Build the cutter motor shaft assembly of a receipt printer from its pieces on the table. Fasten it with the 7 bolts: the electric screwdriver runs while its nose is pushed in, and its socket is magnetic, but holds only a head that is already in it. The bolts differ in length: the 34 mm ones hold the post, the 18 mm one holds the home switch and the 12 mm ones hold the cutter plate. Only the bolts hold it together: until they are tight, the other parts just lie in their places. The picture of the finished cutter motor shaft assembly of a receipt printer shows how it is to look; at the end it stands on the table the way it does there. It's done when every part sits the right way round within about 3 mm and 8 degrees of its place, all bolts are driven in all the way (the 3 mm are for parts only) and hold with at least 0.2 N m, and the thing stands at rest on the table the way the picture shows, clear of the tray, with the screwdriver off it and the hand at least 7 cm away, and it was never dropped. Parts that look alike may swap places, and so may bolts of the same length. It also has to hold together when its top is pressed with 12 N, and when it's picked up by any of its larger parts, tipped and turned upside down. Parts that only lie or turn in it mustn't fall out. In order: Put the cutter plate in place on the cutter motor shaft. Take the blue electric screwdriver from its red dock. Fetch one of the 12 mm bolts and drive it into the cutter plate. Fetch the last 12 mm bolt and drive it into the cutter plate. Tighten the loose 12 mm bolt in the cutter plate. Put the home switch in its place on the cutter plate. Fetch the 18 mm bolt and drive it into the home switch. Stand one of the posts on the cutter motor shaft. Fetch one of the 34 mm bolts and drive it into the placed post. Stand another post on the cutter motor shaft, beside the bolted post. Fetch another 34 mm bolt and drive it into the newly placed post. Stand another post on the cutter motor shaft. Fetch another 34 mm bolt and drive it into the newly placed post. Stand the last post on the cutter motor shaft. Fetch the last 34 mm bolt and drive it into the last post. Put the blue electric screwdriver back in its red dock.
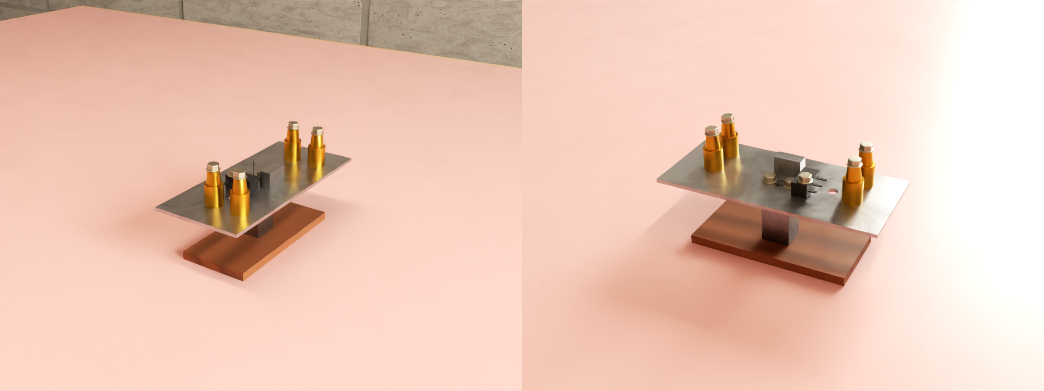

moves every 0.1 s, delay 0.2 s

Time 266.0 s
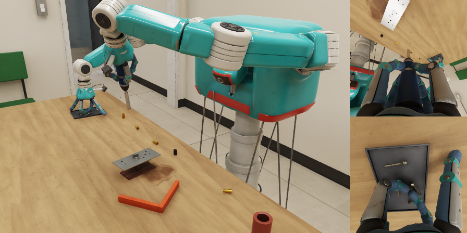C522 R397637593501600500462500407002t500492611i592500612m500508611r410500614e454552626 L459561479501586550416529453024t500517621i518500622m500480622r481500622e526531435

Li462503467m499539468r539503466
Rr497500497 Li462503468m499539468r539503466
Rr497500497 Li462503468m499539468r539503466
Rr497500497 Li462503468m499539468r539503466
Rr498500498 Li462503468m499539468r539503466
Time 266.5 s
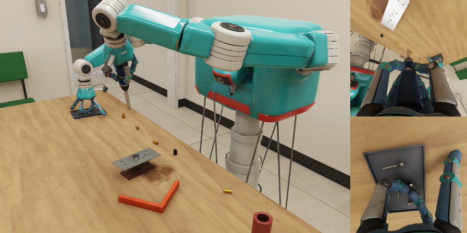C522 R397636593501600501459501409002t500492611i592500612m500508611r407500611e454551626 L459561479501586550416529453024t500517621i518500622m500480622r481500622e526531435

R500496500 Li462503468m499539468r539503466
R501491500 Li462503468m499539468r539503466
R500483501500502500500t500497500m500503500r498500498e500488502 Li462503468m499539468r539503466
R498476503500506500500r498500498 Li462503468m499539468r539503466
R495474505500510500500 Li462503468m499539468r539503466
R494479506500513500500 Li462503468m499539468r539503466
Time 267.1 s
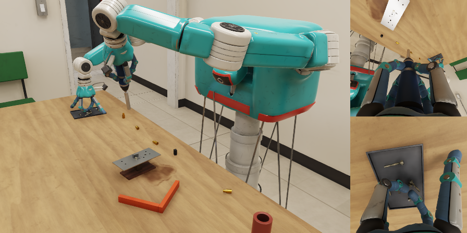C522 R397633593501600500458501409003t500491611i592500612m500508611r409500613e454549626 L459561479501586550416529453024t500517621i518500622m500480622r481500622e526531435

R494488506500513500500 Li462503468m499539468r539503466
R496497504500508500500r496500497 Li462503468m499539468r539503466
R499503501 Li462503468m499539468r539503466
Li462503468m499539468r539503466
Rr497500497 Li462503468m499539468r539503466
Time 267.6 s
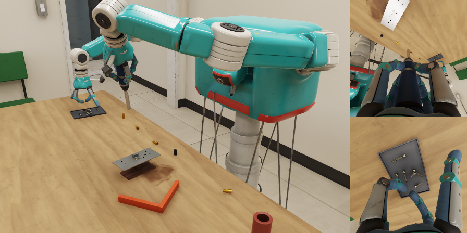C522 R394625595501600500441501419008t500489611i592500612m500511611r410500614e454545627 L459561479501586550416529453024t500517621i518500622m500480622r481500622e526531435

Rr497500497 Li462503468m499539468r539503466
Rr497500497 Li462503468m499539468r539503466
Rr498500498 Li462503468m499539468r539503466
Li462503468m499539469r539503466
Li462503468m499539469r539503466
Rr498500498 Li462503468m499539468r539503466
Rr498500498 Li462503468m499539468r539503466
Rr498500498 Li462503468m499539468r539503466
Li462503468m499539469r539503466
Li462503468m499539469r539503466
Rr496500497 Li462503468m499539468r539503466
Li462503468m499539468r539503466
Li462503468m499539468r539503466
